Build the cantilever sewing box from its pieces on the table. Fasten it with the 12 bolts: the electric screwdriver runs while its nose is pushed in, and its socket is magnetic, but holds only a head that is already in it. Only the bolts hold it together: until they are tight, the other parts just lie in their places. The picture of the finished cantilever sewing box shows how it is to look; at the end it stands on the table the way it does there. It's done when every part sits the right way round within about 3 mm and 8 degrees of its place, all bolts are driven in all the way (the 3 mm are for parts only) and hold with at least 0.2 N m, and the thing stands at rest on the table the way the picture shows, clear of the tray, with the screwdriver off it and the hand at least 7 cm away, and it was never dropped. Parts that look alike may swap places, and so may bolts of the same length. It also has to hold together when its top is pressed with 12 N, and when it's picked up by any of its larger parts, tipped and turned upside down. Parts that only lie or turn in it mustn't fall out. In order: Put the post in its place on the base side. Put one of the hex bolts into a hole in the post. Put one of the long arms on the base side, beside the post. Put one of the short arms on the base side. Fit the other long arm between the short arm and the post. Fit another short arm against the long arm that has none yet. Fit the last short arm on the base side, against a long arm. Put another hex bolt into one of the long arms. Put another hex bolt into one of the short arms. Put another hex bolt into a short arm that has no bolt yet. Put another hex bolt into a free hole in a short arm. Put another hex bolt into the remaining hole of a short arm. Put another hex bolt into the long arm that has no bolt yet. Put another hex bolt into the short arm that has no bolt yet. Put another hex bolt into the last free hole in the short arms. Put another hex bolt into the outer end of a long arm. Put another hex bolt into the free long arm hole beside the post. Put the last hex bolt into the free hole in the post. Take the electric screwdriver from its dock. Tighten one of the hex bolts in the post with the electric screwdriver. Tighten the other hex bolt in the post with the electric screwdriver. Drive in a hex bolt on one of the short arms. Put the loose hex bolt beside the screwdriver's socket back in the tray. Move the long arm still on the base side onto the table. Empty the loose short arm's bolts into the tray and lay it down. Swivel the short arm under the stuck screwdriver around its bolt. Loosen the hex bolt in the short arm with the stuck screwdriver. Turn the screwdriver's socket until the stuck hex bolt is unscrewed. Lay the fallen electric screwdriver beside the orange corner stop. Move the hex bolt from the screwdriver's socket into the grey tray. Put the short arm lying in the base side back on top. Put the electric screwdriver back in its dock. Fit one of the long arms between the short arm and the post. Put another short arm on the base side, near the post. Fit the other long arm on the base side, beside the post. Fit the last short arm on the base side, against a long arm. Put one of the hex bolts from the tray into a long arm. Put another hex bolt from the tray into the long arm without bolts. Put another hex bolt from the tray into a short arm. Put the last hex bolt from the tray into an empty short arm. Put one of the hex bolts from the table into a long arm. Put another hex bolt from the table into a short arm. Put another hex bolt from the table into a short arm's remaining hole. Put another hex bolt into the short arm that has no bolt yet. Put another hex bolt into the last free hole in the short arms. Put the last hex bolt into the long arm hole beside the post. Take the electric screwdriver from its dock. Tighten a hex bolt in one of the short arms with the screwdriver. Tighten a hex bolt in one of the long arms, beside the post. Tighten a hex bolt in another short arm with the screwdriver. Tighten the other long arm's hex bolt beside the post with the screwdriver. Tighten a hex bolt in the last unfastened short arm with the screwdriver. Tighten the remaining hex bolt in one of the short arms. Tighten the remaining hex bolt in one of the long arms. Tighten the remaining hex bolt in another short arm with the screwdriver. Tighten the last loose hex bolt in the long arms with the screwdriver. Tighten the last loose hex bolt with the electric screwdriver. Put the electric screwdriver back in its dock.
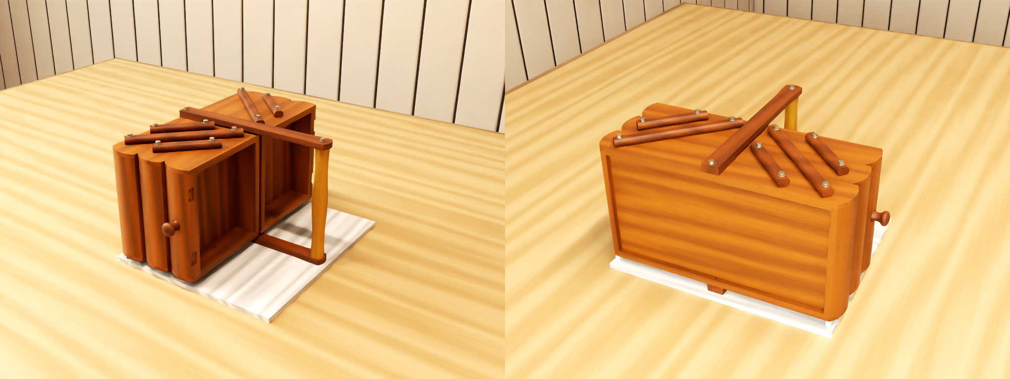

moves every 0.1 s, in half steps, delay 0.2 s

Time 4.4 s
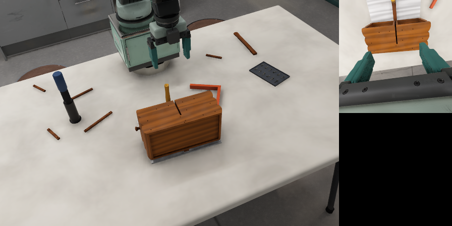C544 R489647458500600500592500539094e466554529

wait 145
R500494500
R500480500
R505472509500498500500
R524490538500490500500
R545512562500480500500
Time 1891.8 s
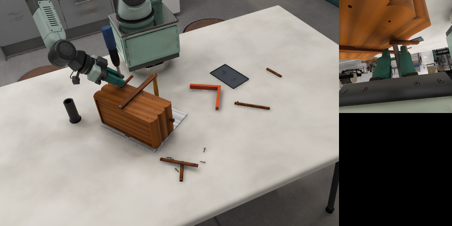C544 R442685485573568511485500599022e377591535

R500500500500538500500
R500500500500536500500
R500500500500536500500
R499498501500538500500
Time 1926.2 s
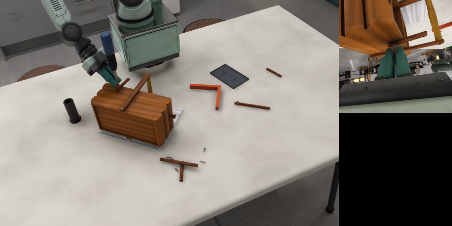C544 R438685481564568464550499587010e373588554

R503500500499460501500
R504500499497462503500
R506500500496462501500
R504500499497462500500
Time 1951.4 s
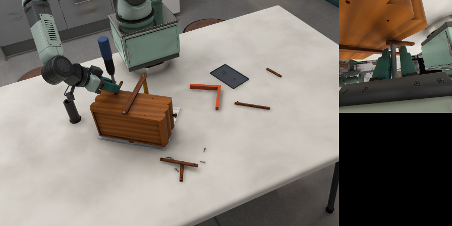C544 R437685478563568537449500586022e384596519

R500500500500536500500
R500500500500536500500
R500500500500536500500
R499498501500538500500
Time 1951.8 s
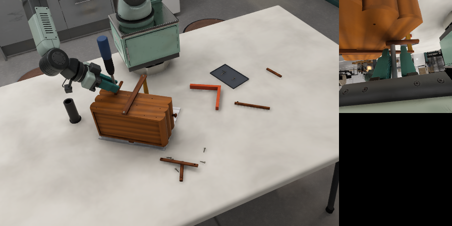C544 R437685477571568519474500597022e381592527

R499498501500538500500
R500500500500536500500
R500500500500536500500
R499500501500538500500
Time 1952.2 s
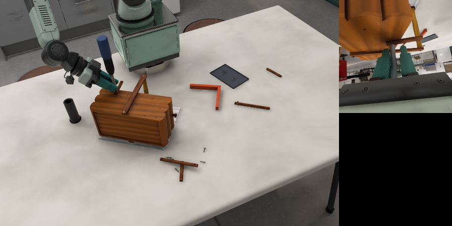C544 R437685477573568498503500600023e378589536

R499500501500538500500
R501500501499536499500
R501500501499536499500
R500500500500536500500
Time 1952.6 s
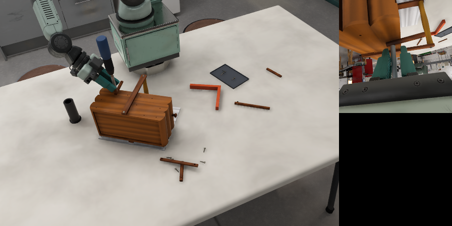C544 R437685477570568477531500595022e376587544

R501500501500536500500
R499500501500526500500
R500498503500512500500
hold
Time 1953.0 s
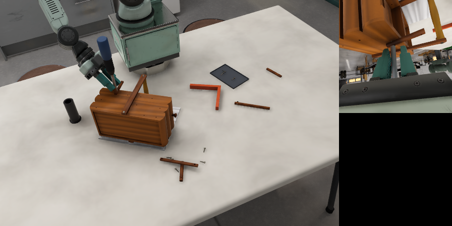C544 R437685477562568461554500584022e374587551

hold
hold
hold
hold
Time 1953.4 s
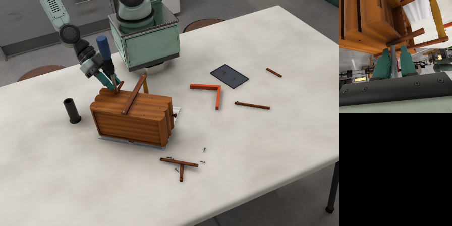C544 R437685478561568460555500584023e374587552

hold
hold
hold
hold
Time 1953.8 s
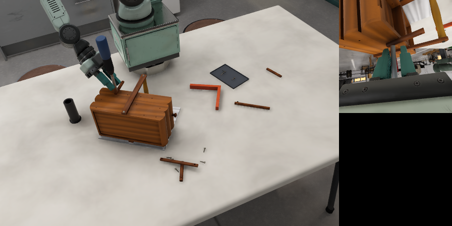C544 R437685478561568460555500584022e374587552

hold
hold
hold
hold
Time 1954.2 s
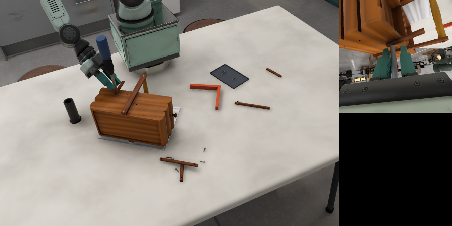C544 R437685478561568460555500584022e374587552

hold
hold
hold
hold
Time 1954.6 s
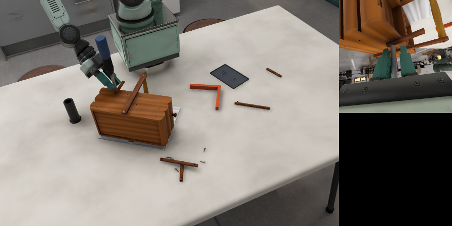C544 R437685478561568460555500584022e374587552

hold
hold
hold
hold
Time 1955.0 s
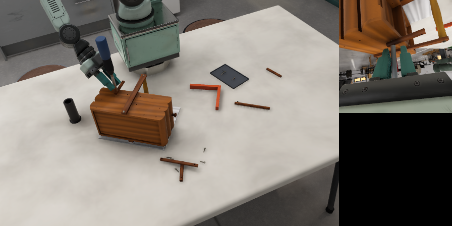C544 R437685478562568460555500584022e374587552

hold
hold
R500500500
hold
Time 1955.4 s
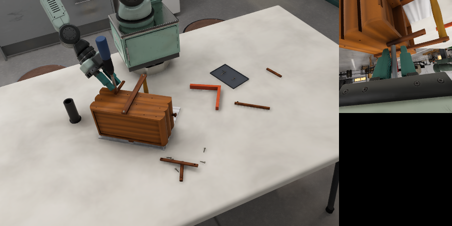C544 R437685478561568460555500584022e374587552

R500500497
R497500494
R496500493
R497500494
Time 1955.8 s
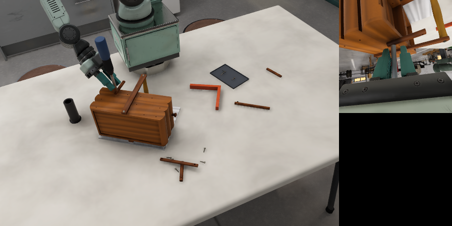C544 R437685477561568460555500584022e374587551

hold
hold
hold
hold
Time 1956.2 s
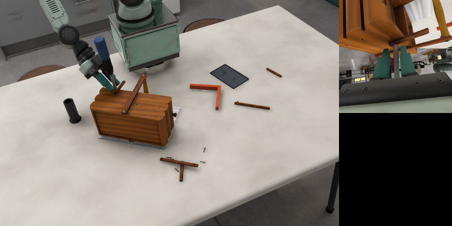C544 R436685476561568460555500584022e374587551

hold
hold
R500500500500500500478
hold
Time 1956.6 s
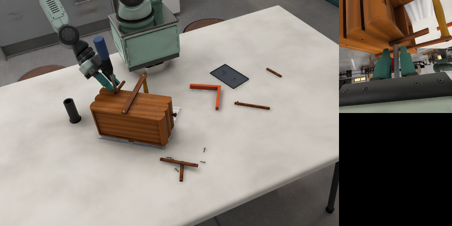C544 R436685476561568460555500584022e374587551

hold
hold
hold
hold
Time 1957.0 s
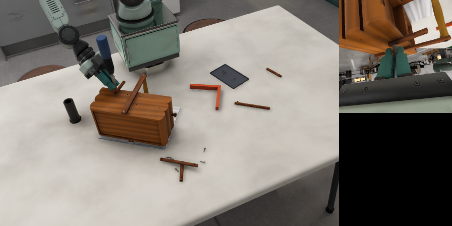C544 R436685476562568460555499584011e374587551

R501500499499492501500
R501500499499476501500
R503500500497464500500
R503500500496462501500
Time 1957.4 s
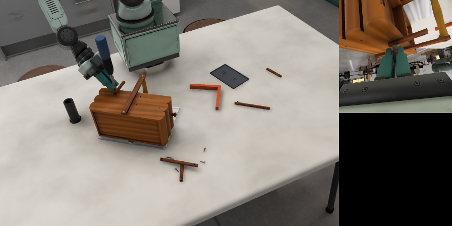C544 R436685476565568466548498588010e375586548

R504500499496462501500
R504500499496462501500
R504500502496462501500
R504500502496462501500
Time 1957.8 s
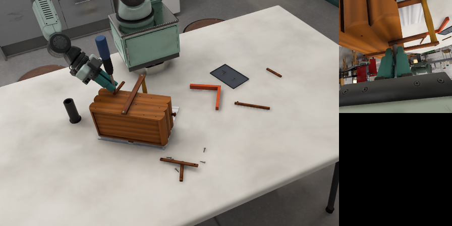C544 R436685476572568485521498598011e377588541

R506500500497460500500
R506500500497460500500
R506502500497462500500
R503502500497462500500
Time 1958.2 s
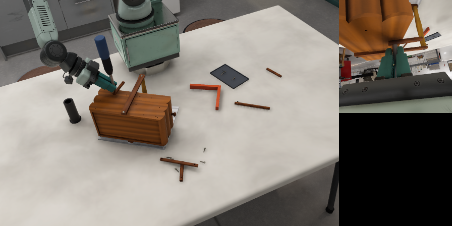C544 R436685476573568506493498600011e379591532

R503500500496462498500
R503500500496462498500
R504500499496462498500
R503500500496462498500
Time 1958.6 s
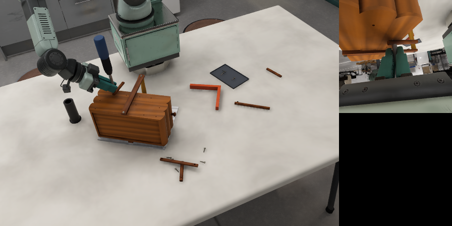C544 R436685476569568526466498594010e382595523

R504500499494462497500
R504500499496462498500
R504502499496462498500
R504500499494464497500
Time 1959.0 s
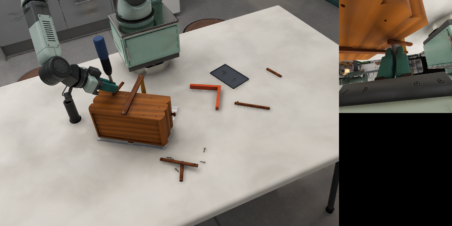C544 R436685476558568545440498580010e386598515

R504500499496462498500
R506500500497462497500
R506500500496462496500
R506500500496464496500
